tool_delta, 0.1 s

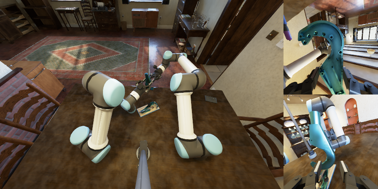R 91 637 673, -62 14 -77, -71 31 63, 45. L 47 579 585, 61 -14 78, -79 -13 60, 56. Camera 857, 0 79 61, 100 0 0

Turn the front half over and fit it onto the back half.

R500500503 L500500500500500500490
